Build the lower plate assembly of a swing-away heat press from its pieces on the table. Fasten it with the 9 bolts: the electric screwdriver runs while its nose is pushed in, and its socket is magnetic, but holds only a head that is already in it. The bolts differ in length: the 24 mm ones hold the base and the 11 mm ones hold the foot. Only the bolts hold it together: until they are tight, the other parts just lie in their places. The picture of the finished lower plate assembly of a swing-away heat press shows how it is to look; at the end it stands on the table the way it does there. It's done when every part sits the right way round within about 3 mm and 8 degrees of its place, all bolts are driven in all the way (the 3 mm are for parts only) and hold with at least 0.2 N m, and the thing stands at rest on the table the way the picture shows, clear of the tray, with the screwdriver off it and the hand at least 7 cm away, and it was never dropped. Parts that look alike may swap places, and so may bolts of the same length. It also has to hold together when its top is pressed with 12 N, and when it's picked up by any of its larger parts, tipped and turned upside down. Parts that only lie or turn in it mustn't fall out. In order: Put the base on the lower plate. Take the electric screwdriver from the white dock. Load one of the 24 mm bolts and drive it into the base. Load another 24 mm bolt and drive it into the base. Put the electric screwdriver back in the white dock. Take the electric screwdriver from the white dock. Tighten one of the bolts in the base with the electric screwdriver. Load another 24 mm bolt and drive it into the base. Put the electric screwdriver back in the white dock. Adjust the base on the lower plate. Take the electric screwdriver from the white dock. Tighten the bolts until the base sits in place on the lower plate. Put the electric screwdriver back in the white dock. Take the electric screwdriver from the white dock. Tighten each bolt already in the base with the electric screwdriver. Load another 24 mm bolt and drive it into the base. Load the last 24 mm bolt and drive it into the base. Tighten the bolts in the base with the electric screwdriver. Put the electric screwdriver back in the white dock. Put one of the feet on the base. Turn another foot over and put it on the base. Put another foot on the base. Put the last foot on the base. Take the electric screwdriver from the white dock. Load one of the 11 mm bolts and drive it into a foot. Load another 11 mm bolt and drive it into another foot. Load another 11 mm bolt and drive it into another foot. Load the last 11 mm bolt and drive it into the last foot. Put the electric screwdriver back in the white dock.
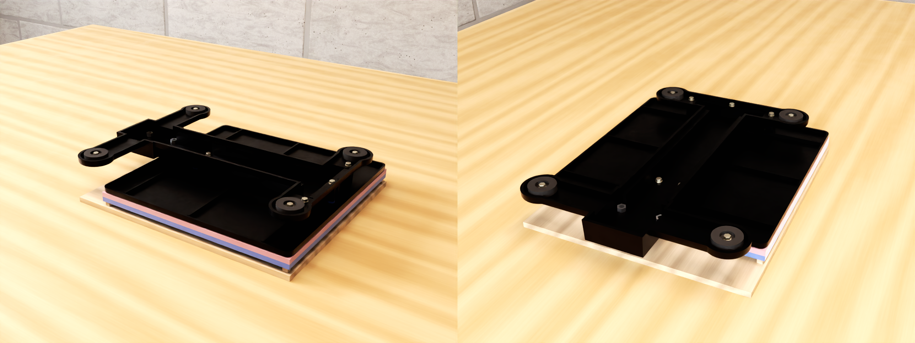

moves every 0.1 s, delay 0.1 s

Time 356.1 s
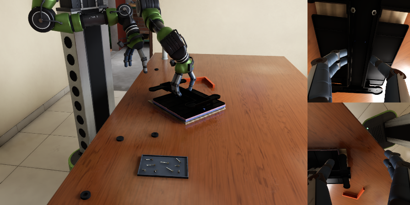C525 R476588537500600500437500577120t500431645i512568647m488568647e380532532 L530611518501600499582500558050t500534645i512467646m488467646e489526586

L500504501
L500503501
hold
hold
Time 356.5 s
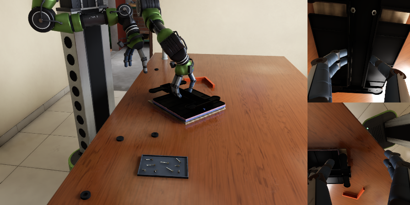C525 R476588537500600500437500577120t500431645i512568647m488568647e380532532 L530613518501600499582500558050t500534645i512467646m488467646e489525585

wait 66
L499499501
Lm500521495
L499500501
L499500501
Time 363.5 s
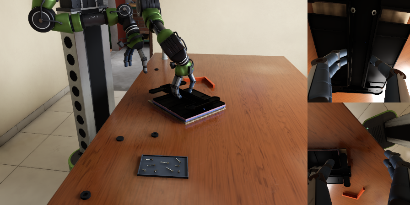C525 R476588537500600500437500577120t500431645i512568647m488568647e380532532 L530613518501600499582500558050t500534645i512467646m488467646e489525585

L499501501
hold
L500501501
L500501501t500480495i500516496m500516496
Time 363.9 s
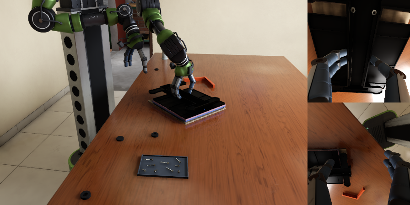C525 R476588537500600500437500577120t500431645i512568647m488568647e380532532 L530614518501600499582500558050t500534645i512467646m488467646e489525584

Lt500493499i500505499m500505499
Lt500501500i500499500m500499500
Lt500505500i500496500m500495500
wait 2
Li500498501m500499501
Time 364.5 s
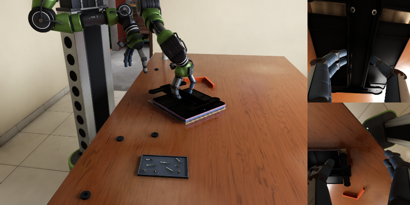C525 R476588537500600500437500577120t500431645i512568647m488568647e380532532 L530614518501600499582500558055t500537645i512465646m488464646e490525584

Lt500501501
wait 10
Lt500502500i500498500m500497500
Lt500503500i500497500m500496500
Li500497500
hold
Lt500502500i500497500m500498500
Lt500504500i500496500m500497500
Lm500497500
hold
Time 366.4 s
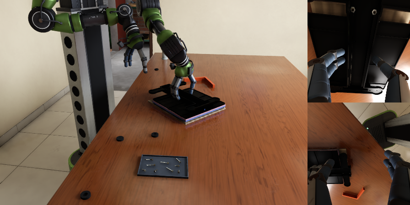C525 R476588537500600500437500577120t500431645i512568647m488568647e380532532 L530614518501600499582500558068t500543646i512458647m488458647e490525584

Lt500502500i500498500m500498500
L499498501
L499496501t500503500i500497500m500497500
L500492501t500503500i500497500m500496500
L500487502
L500480502t500506500i500493500m500493500
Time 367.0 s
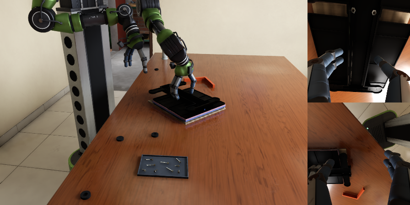C525 R476588537500600500437500577120t500431645i512568647m488568647e380532532 L530612518501600499582500558076t500547646i512454647m488454647e489525585

L500472502t500503500i500497500m500497500
L500464501t500510500i500490500m500490500
L500456501t500503500i500497500m500497500
L500452501t500510500i500489500m500490500
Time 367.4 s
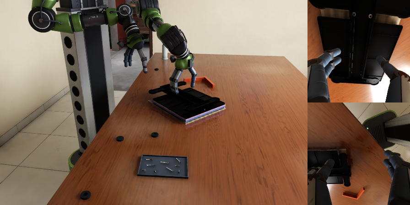C525 R476588537500600500437500577120t500431645i512568647m488568647e380532532 L530603518501600499582500558091t500555646i512447647m488446647e488527589

L500451501t500505500i500496500m500496500
L499458501t500511499i500489499m500489499
L499468501t500510499i500490499m500490499
L499480501
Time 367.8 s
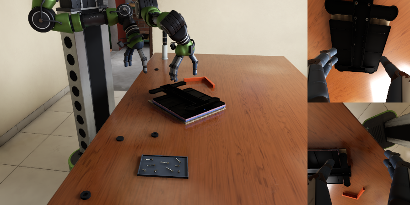C525 R476588537500600500437500577120t500431645i512568647m488568647e380532532 L530589518501600498582500558111t500565646i512436647m488437647e487529591

hold
Lm500498500
hold
hold
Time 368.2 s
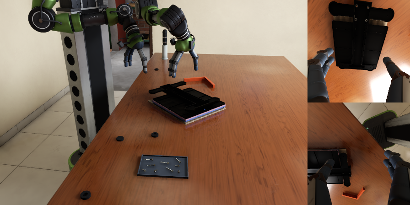C525 R476588537500600500437500577120t500431645i512568647m488568647e381532532 L530587518501600499582500558120t500569645i512432646m488432646e487528591

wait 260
R500495501e500496500 L499495502e500496500
R500487501e500488500 L499487502e500488500
R500477501e500478500 L499477501e500478500
R499469501e500469500 L499469501e500469500
R499466501e500465500 L500466501e500465499
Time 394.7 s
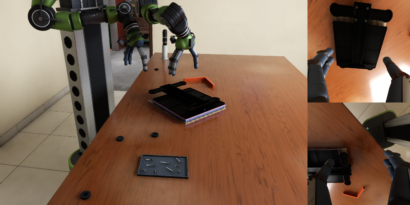C525 R476583537500600500437500577120t500431645i512568647m488568647e380527532 L530583518501600499582500558120t500569645i512432646m488432646e487524591

R499467501e500466500 L500467501e500466500
R500473501e501471500 L500473501e500471500
R500482501 L500482501
hold
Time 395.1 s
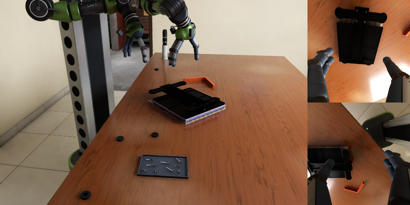C525 R476574537500600500437500577120t500431645i512568647m488568647e380518532 L530573518501600499582500558120t500569645i512432646m488432646e487514591

hold
hold
hold
hold
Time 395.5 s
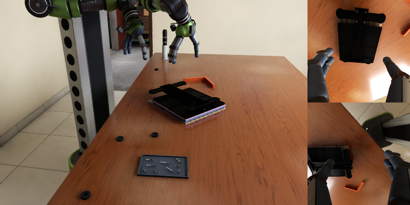C525 R476572537500600500437500577120t500431645i512568647m488568647e380518532 L530572518501600499582500558120t500569645i512432646m488432646e487514591

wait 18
L500500503
L502500507499500500500
L505500513499499500500m500501500
L510499522498497499500
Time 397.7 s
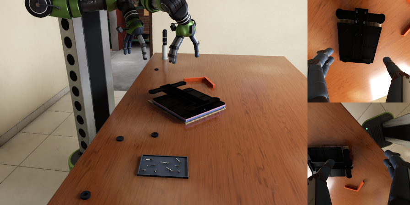C525 R476572537500600500437500577120t500431645i512568647m488568647e380518532 L530572519501600498582500558120t500569645i512432646m488432646e487514592

L515498532497496499500t500499500i500501500
L521498544496494499500
L527497553496493499500t500499500m500501500
L530496560496491499500i500501500
